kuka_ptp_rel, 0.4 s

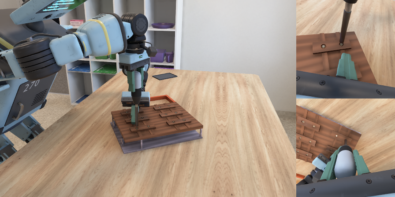R joints 135 19 -85 75 -81 101 -103, 584 -100 993, 1 -1 -100, -34 -94 0, 36. L joints 120 26 -104 93 -71 24 -28, 559 -59 835, 15 -79 -60, -98 -18 -1, 0. Torso joints 327. Base. Camera 837 -894 1286, -24 90 -38, 97 25 -1

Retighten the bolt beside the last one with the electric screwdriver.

R: PTP_REL {A1 0.62, A2 -0.29, A3 0.32, A4 -0.72, A5 0.34, A6 0.70, A7 -0.28}
R: GRIP(26.1)
